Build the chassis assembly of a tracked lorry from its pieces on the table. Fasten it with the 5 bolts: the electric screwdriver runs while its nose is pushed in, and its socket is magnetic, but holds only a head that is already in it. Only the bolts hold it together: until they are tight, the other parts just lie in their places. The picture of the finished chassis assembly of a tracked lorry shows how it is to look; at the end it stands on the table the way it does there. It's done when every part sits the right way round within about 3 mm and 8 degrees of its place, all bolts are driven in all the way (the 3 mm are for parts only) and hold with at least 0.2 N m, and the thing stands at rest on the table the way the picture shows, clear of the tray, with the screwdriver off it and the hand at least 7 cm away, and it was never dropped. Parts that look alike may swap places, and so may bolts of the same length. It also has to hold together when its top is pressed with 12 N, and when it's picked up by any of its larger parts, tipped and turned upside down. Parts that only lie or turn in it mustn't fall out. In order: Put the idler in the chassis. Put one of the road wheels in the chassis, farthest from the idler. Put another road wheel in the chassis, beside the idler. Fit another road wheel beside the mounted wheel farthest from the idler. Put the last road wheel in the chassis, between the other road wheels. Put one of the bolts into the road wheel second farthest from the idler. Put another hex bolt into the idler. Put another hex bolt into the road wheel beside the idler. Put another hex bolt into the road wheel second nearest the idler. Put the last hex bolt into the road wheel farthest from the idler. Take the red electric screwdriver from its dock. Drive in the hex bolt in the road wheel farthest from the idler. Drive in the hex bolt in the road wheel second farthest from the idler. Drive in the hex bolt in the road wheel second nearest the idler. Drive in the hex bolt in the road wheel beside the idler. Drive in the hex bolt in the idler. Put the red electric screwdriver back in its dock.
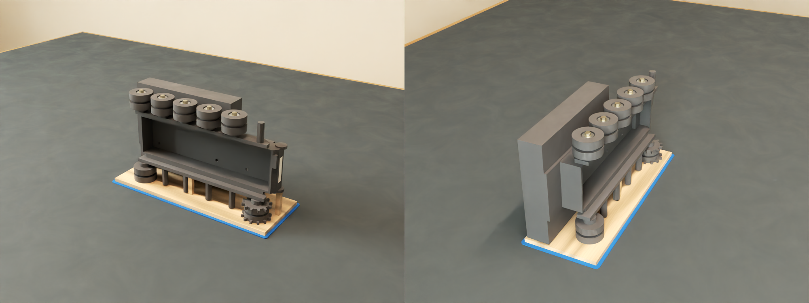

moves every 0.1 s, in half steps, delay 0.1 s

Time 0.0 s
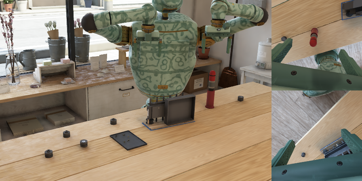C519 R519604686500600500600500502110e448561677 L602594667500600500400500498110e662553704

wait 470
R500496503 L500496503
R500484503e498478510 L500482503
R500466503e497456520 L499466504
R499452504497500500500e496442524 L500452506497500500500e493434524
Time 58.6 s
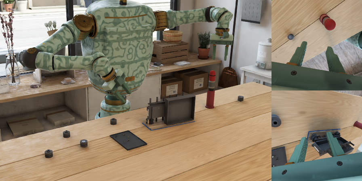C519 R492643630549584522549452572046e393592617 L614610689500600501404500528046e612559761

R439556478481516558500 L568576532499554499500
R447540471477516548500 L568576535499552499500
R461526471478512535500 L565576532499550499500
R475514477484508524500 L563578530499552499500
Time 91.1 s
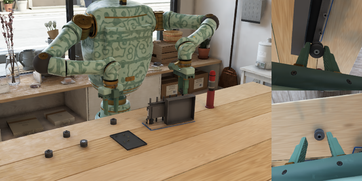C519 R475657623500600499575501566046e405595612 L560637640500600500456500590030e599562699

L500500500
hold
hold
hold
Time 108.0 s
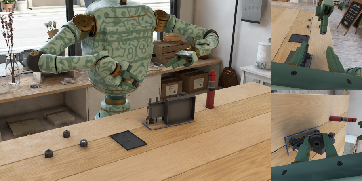C519 R507622634570555546538417541029e397595616 L543605648419527448449513585046e610591746

R570416529534502447500 L475470500483500525500
R566428528530502456500 L480484500491500514500e479542498
R558444525523500469500 L489492500496500507500
R548462523513500482500
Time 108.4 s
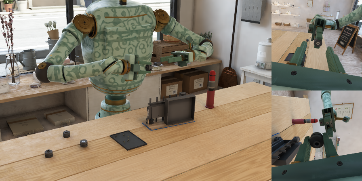C519 R523604640583512555502402517029e406609620 L537599648416502445446514583046e604604747

R532476519504502490500
R518488513501502496500
R508496506
hold
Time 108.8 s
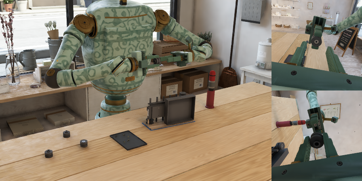C519 R530598644584501555493401512029e414614620 L537598648416501445446514583046e604605747

hold
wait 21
L496500499
L489500494
L480498488e489516483
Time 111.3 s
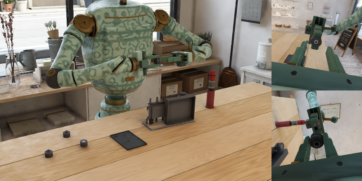C519 R531598644584501555493401512029e414615620 L536599648416501445446514583046e603605746

L473496481
L471498478
L469498477
L476498481
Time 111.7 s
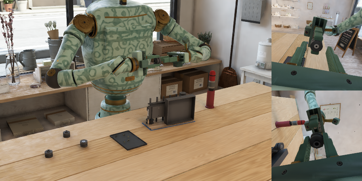C519 R531598644584501555493401512029e414614620 L531598644416501445446514583046e602608742

L483498489
hold
L497500500
L500500500500500500460
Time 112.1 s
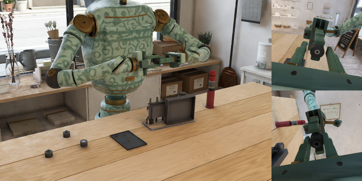C519 R531598644584501555493401512029e414614620 L527598641416501445446514583046e601609738

L500498500500500500460
L500498500500500500466
hold
hold
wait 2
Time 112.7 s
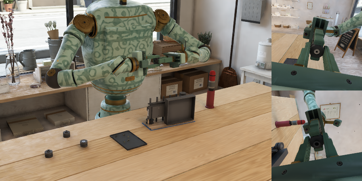C519 R531598644584500554493401511029e414614620 L527598641416501446446514583029e601609737

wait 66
R499500504500498500515
hold
hold
hold
R499498499
R492498494 L501500504
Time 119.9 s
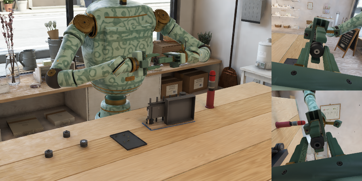C519 R531599644583500555493401511044e415615620 L527598641416501445446514583029e601609737

R482500487 L506502506503500497500
R468502478497500500500 L511508503507500490500
R454506467491500503500 L513516499512500480500
R442516453480498505500 L509528489522500468500
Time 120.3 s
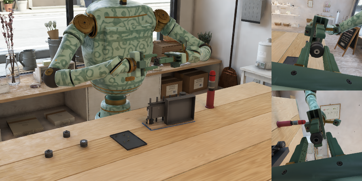C519 R527599641584501555493401512044e411614621 L529599642416505445446513583029e602606738

R433530443467496510500 L503540480530500454500
R427540434455494514500 L496546470537500444500
R426548430445492518505 L495546466542500440500
R427554426439488521500 L495546466543500435500
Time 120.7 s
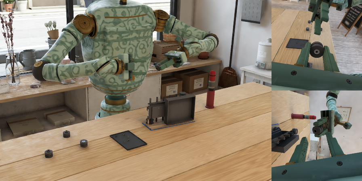C519 R513605629582519555499406534044e399605620 L529607637423541450451512586029e608589727

R429554424439482521500 L497546469542498434500
R427554426440478522500 L499546470540498435500
R426554424440476525505 L497546475540498438500e422410383
R426556421442472526505 L497546480540500441500
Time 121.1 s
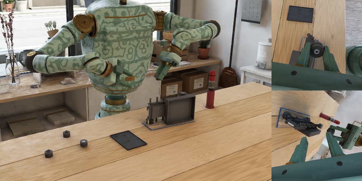C519 R495618611568558546504435576046e393593618 L529619629459587473455506589029e596564696

R424556420445470526497 L499544484537500444500
R426558421447468529500 L499540487529500455500
R426556421450464532500 L497534491520500469500
R427556423452462533500 L494526497511500483500
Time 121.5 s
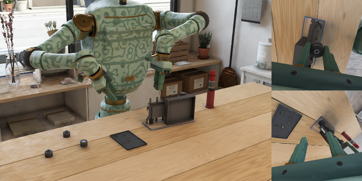C519 R479630594545584530493469595046e394590616 L529628625495600496456501590029e577557680

R427554423456462535500 L494516500504500493500
R429552424461460535500 L497508500
R433552429466462534500 L499502501
R440552436473470529500
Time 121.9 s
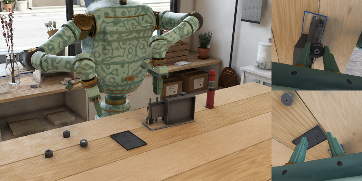C519 R465640579519597514472492596046e397591615 L529632625501600500456500590029e574558678

R448552444479478524500 L499498501
R461546457487486515500
R473536470493494507500
R483524483
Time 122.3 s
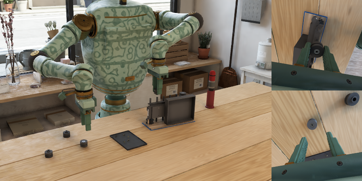C519 R453652566501600501456499590046e399595615 L529632625501600500456500590029e575558678

R492516491
R497508497499500501500
hold
hold
